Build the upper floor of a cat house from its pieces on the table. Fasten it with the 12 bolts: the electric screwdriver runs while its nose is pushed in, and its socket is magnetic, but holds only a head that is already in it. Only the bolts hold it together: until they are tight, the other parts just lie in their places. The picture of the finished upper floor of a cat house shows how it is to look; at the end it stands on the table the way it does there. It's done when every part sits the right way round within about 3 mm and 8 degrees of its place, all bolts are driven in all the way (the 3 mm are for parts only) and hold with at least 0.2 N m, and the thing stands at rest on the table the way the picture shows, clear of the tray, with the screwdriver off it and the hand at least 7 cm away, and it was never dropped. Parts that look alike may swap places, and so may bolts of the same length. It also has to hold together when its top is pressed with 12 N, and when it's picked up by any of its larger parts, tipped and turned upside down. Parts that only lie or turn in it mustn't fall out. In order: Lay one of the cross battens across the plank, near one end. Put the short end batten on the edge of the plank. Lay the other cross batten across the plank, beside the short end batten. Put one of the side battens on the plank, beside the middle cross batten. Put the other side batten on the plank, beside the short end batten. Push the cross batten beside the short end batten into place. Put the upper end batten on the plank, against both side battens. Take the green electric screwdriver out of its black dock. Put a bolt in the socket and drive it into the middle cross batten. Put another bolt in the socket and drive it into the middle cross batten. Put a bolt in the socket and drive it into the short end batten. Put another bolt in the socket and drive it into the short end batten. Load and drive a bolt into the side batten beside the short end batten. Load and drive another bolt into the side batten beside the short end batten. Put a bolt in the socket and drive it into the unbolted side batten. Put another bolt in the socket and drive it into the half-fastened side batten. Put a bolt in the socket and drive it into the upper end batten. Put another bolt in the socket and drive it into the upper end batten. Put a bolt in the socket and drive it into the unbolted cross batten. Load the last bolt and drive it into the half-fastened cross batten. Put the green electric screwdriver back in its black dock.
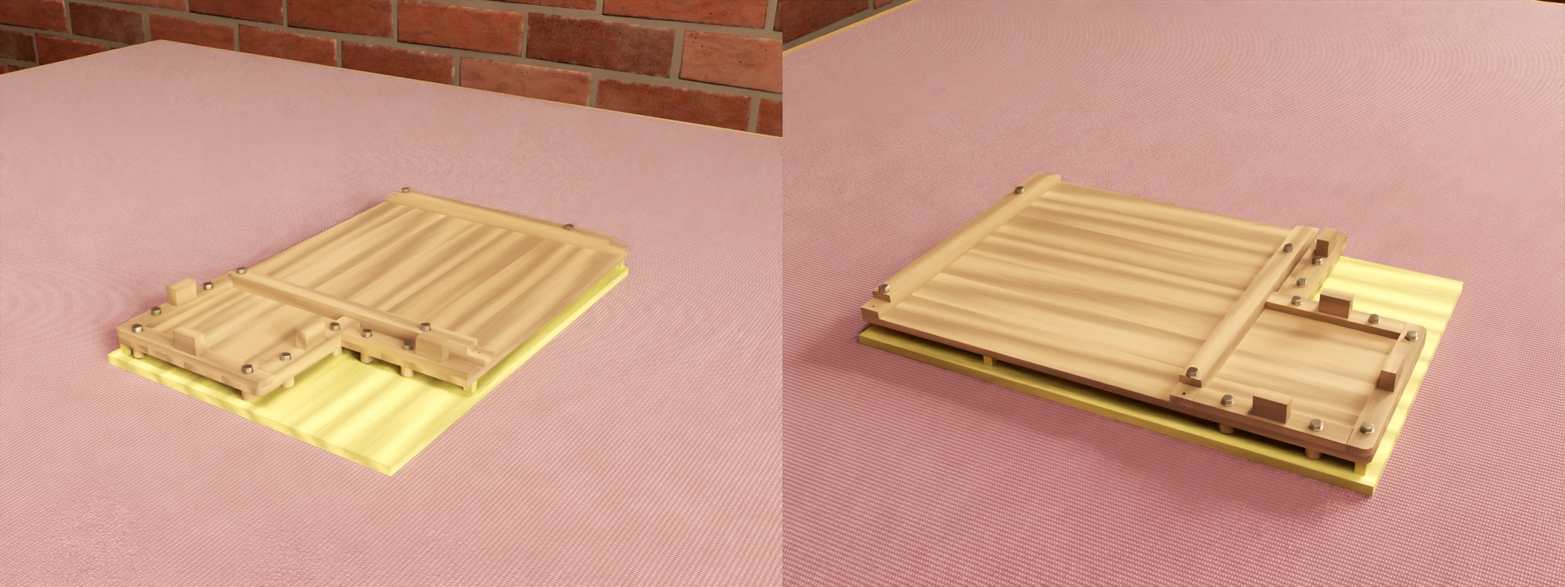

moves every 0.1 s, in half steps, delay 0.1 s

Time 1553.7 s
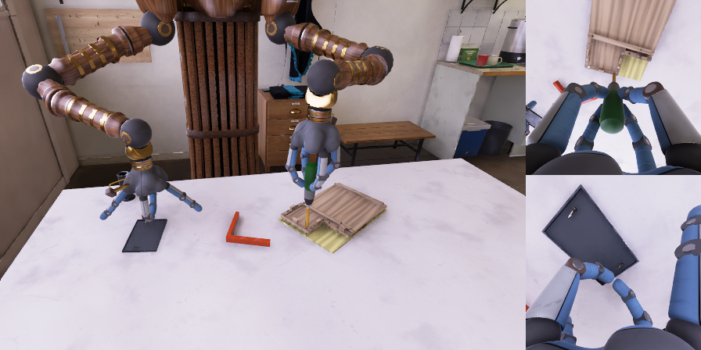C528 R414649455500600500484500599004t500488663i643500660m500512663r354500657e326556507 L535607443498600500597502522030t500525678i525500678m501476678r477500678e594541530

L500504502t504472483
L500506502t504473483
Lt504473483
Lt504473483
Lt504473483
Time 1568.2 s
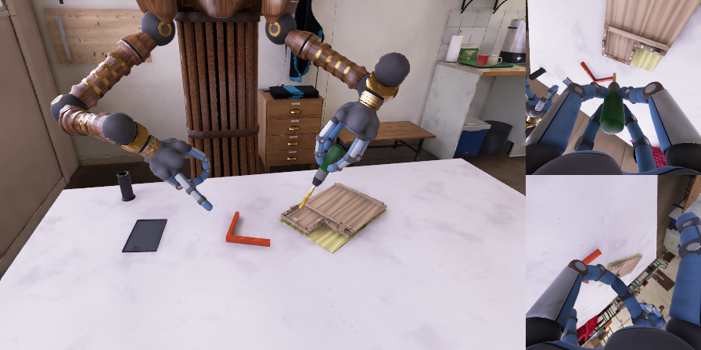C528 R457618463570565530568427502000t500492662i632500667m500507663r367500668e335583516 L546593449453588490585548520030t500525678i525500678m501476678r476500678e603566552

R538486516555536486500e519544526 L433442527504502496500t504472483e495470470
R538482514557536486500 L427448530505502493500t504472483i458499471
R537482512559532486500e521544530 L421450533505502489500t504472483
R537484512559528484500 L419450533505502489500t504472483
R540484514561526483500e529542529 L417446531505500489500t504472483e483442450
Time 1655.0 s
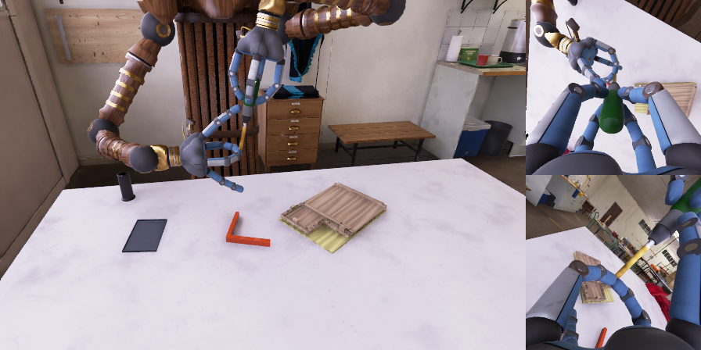C528 R484598470598499519519500402000t500493663i633500667m500508663r367500668e348609536 L492556471477597493520511597030t500525678i526500678m501476678r477500678e596499531

R500498502 L498496502482586498500t504472482
L500496502481586496500t504472482
L498498502481588496500t504472482e493528487
L498498502481588496500t504472482
R500498504 L496498502481586496500t504472482e491526487
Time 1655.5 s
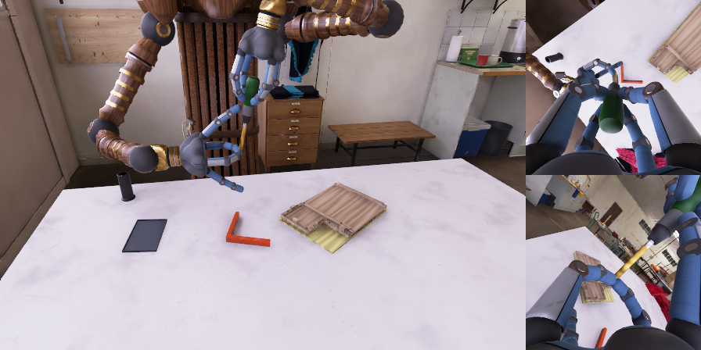C528 R484598470598499519519500402000t500493663i633500667m500508663r367500668e348609536 L492556471476597496586523546030t500525678i526500678m501476678r477500678e595508529

L496498502490548499500t504472482
R498496502 L500496502504480502500t504472482
L500496504506462501500t504472482m500538473
L500498504500500500500t504472482
L500498504496524500500t504472482e496506496
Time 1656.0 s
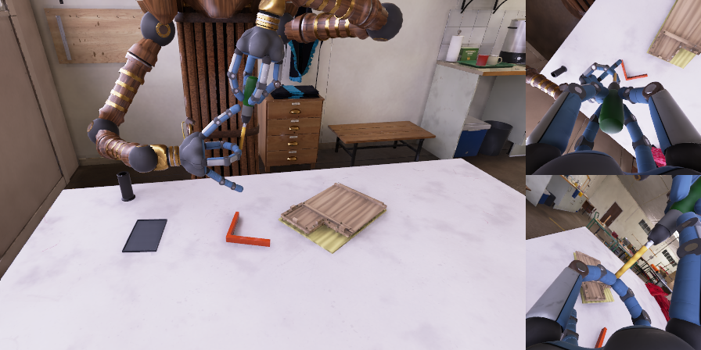C528 R484598470598499519519500402000t500493663i633500667m500508663r367500668e348609536 L491556471477597496592523531030t500525678i526500678m501476678r477500678e594510528

R500498502 Lt504472482
L500498502t504472482
Lt504472482
Lt504472482
Lt504472482
R500500502 Lt504472482
R500502504 Lt504472482
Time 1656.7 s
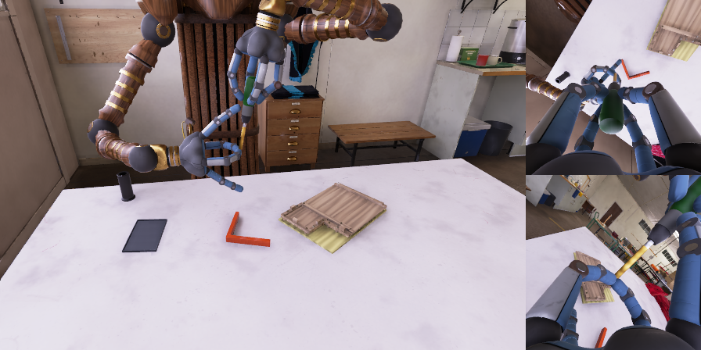C528 R484598470598499519519500402000t500493663i633500667m500508663r367500668e348610536 L491556471476597497595524522030t500525678i526500678m501476678r477500678e594511528

R498506504 Lt504472482r528500482
R498510502 Lt504472482
R498508502 Lt504472482
R500504502 Lt504472482i457502469
Rm499498498 Lt504472482
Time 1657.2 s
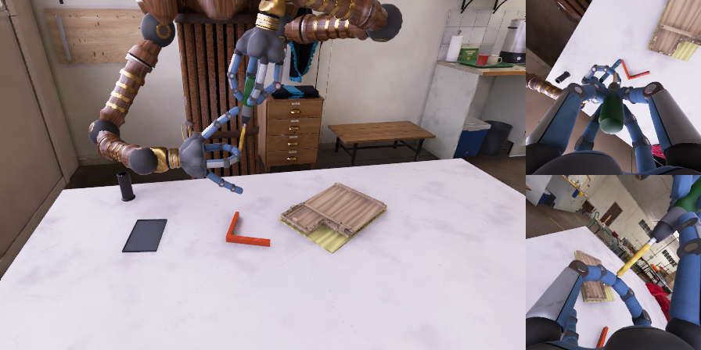C528 R484599470598499519519500402000t500493663i633500667m501508663r367500668e349611537 L491557471476597497595524522030t500525678i526500678m501476678r477500678e594511528

Lt504472482
Lt504472482
Rm499498499 Lt504472482
Lt504472482
Lt504472482
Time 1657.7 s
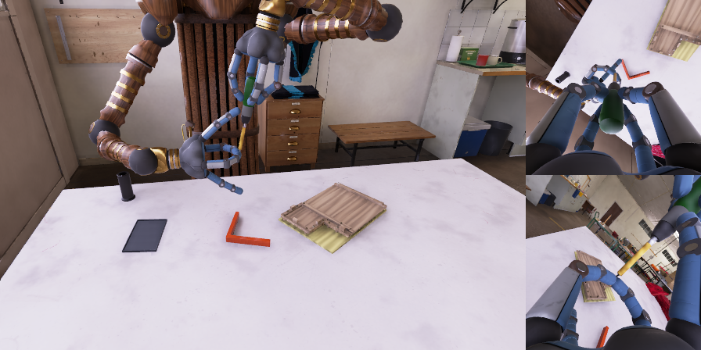C528 R484600470598499519519500402000t500493663i633500667m501508663r367500668e349611537 L491557471476597497595524522030t500525678i526500678m501476678r477500678e594511528

Lt504472482
Lt504472482
Lt504472482
Lt504472482
Lt504472482
Lt504472482
Lt504472482
Lt504472482
Lt504472482
Lt504472482
Lt504472482
Lt504472482
Lt504472482
Lt504472482
Lt504472482
Lt504472482
Lt504472482
Lt504472482
Lt504472482
Lt504472482
Lt504472482
Lt504472482
Lt504472482
Lt504472482
Lt504472482
Lt504472482
Lt504472482
Lt504472482
Lt504472482
Lt504472482
Lt504472482
Lt504472482
Lt504472482
Lt504472482
Lt504472482
Lt504472482
Lt504472482
Lt504472482
Lt504472482
Lt504472482
Lt504472482
Lt504472482
Lt504472482
Lt504472482
Lt504472482
Lt504472482
Lt504472482r528501482
Lt504472482
Lt504472483m500538474
Lt504472483r528500483
Lt504472483
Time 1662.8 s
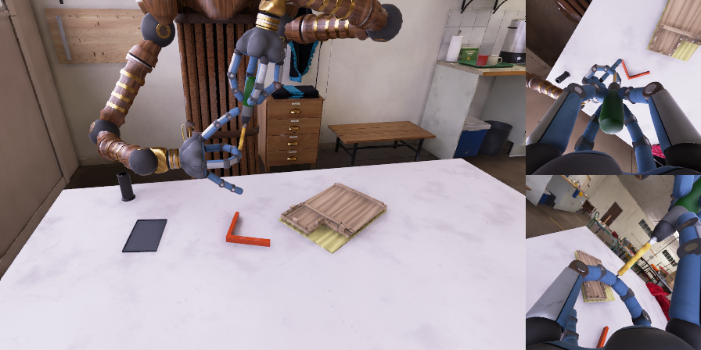C528 R484600470598499519519500402000t500493663i633500667m500508663r367500668e349611537 L491557471476597497595524522030t500525678i525500678m501476678r477500678e594511528

Lt504472482i456502468
Lt504472482
Lt504472482i457502469
Lt504472482
Lt504472482
Lt504472482
Lt504472482m501538474
Lt504472482
Lt504472482
Lt504472482
Lt504472482
Lt504472482
Lt504472482
Rt500501499 Lt504472482
Rm500499500 Lt504472482
Rt500499500m500501500 Lt504472482
Rt500498500m500502500 Lt504472482
Rt500498500m500503500 Lt504472482
Rt500497500m500503500 Lt504472482
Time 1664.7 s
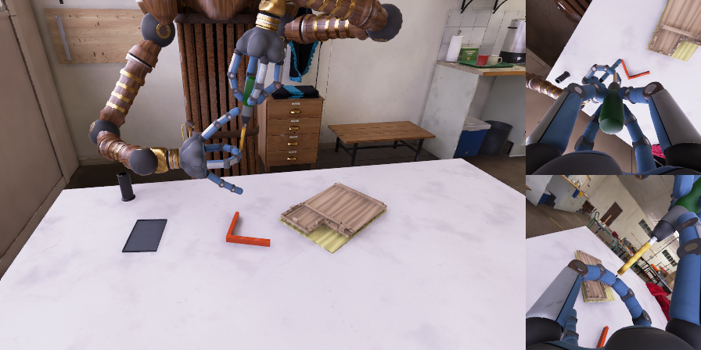C528 R484600470598499519519500402000t500492663i633500667m500509663r367500668e349611537 L491557471476597497595524522030t500525678i525500678m501476678r477500678e594511528

Rt500497500m500503500 Lt504472482
Rt500498500 Lt504472482
Ri503500498r497500498 Lt504472482
R498500502i508500494r492500494 Lt504472482
Ri510500493r490500493 Lt504472482
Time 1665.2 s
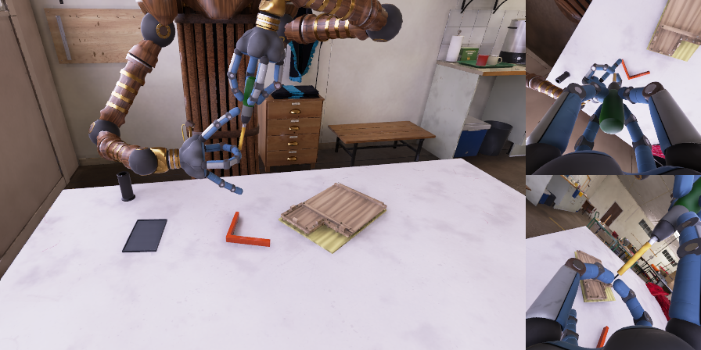C528 R484600470598499519519500402004t500488663i633500667m500512663r366500667e349611537 L491557471476597497595524522030t500525678i525500678m501476678r477500678e594511528

R494498501i509500493r492500493 Lt504472482
R488496501t500499500r495500495 Lt504472482
R476498499i502500498r497500497 Lt504472482
R466498498500498502500i504500496r497500498 Lt504472482
R461498494499496510500e472472485 L502498502t504472482
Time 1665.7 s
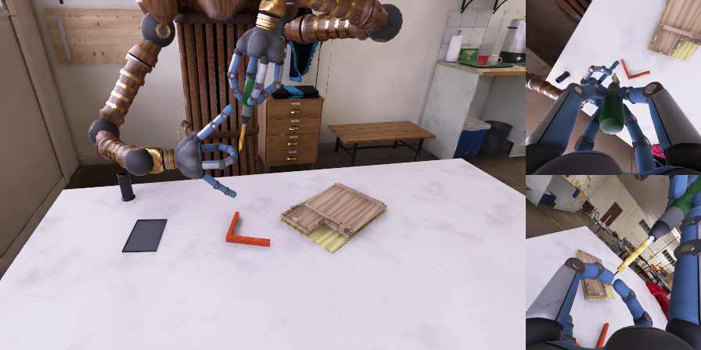C528 R480600469598499519519500402005t500488663i642500661m500512663r355500658e348611538 L491557471476597497595524522030t500525678i525500678m501476678r477500678e594511528

R463500494498492518500 L508500503500500498500t504472482
R475504493497486532500e476446442 L525504505t504472482
R487508495497482547500i505500496e483430417 L543512507500500498500t504472482
R500510498496482557500e496424406 L565520509500500496500t504472482
R506510499492484561500i503500497e519436410 L580526512500500496500t504472482
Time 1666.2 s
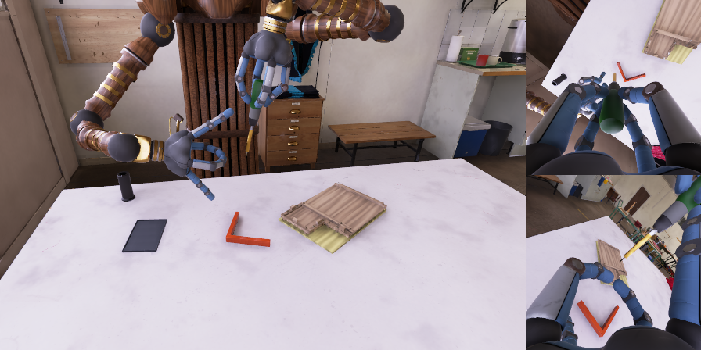C528 R472603468591528530530506405005t500487663i645500659m500512663r354500657e340598527 L498559472478597497595522522030t500525678i525500678m501476678r477500678e598512531

R508508501490488561500e524428407 L582528513500500496500t504472482
R510508503489492564500 L582530513499500494500t504472482
R508510503485496564500 L584528511499500494500t504472482
R508512503479498565500 L590528511501498494500t504472482e536516551
R508512503475502565500 L592530512501498494500t504472482
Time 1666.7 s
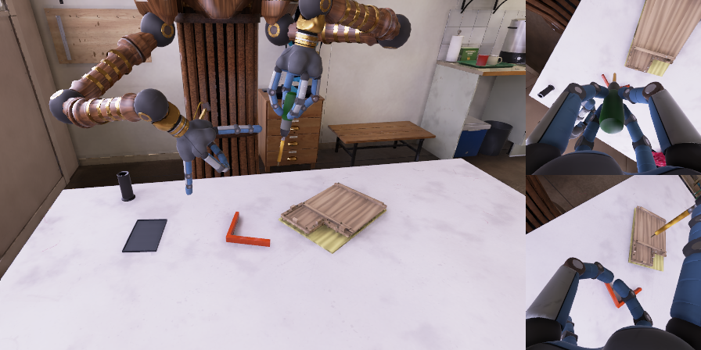C528 R473608468555578531531515406005t500487663i646500657m500512663r354500658e345574501 L522568474482598496596518522030t500525678i525500678m501476678r477500678e609518544

R508512503471504563500e575380416 L590532513499500494500t504472482e532516551
R507510505470506558500 L588530513499500494500t504472482
R505510506471508549500 L588530515501500492500t504472482
R502508504478504535500 L588530513t504472482e521512544
R498504502486502522500e546466479 L588530511501500494500t504472482
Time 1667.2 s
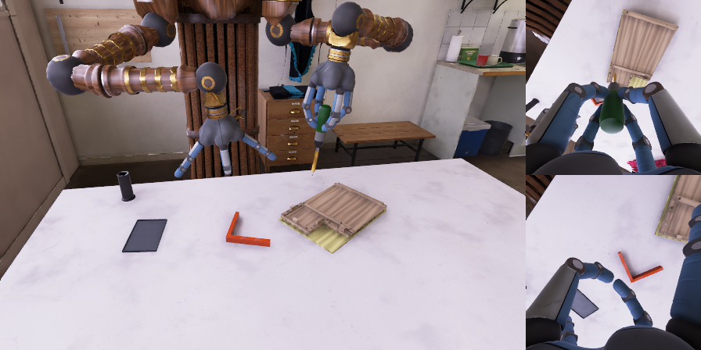C528 R474613467507600505520503402006t500487663i646500657m500512663r354500658e364545480 L548578477487599497597513522030t500525678i525500678m501476678r477500678e619523560

R496502502493502511500 L586526511501500492500t504472482
L584522511501500494500t504472482
L584528511503500494500t504472482
L586530511503500494500t504472482e509508529
L583530509501500494500t504472482
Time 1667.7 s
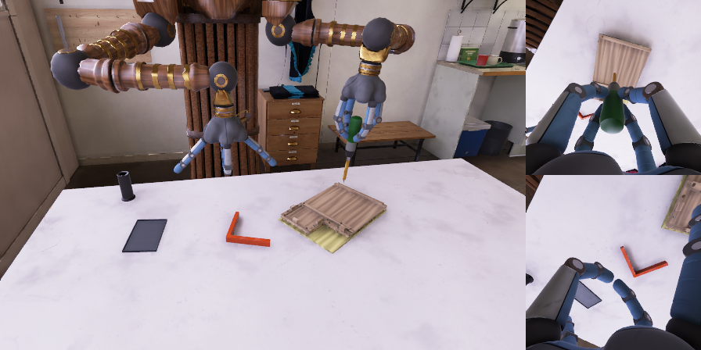C528 R473613467500600500519500402006t500487663i646500657m500512663r354500658e370540478 L573587480492600500597508522030t500525678i525500678m501476678r477500678e624526573

L577528510501500494500t504472482
L565526509501500494500t504472482e504506518
L555522510t504472482
L541520508500500496500t504472482
L531518505t504472482
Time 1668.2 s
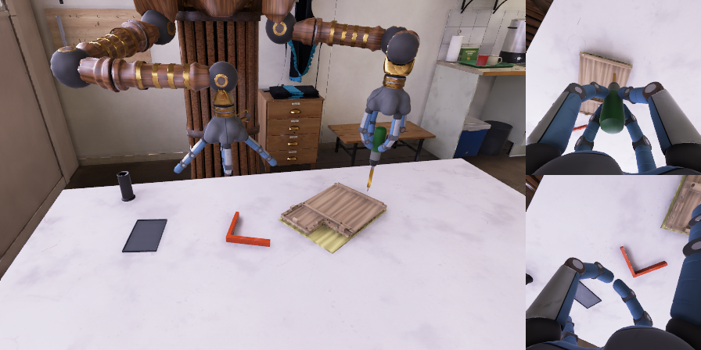C528 R473613467500600500519500402006t500487663i646500657m500512663r354500658e370539478 L593596482496600501597504522030t500525678i525501678m501476678r477500678e626529582

L521514504t504472482
L515512504t504472482r528501483
L511506505t504472482
L506500503t504472482
Lt504472482
